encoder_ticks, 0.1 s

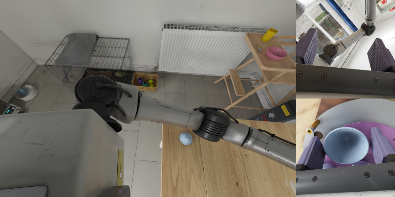R joints -31 111 -15 100 -65 49 41, 336 -573 41, -12 11 -99, 66 75 0, 80. L joints 68 -6 -47 52 116 -91 52, 542 -156 260, -58 -77 -28, 32 -53 79, 88. Torso joints 496. Base. Camera 165 66 628, 4 49 -87, 100 -8 0
1698,3310,1881,3187,1310,2604,2517,80,2822,1981,1511,2642,3371,1018,2645,88,496,0,0,2048

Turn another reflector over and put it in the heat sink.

1698,3311,1881,3189,1310,2603,2519,79,2818,1989,1509,2658,3366,1017,2636,88,496,0,0,2048
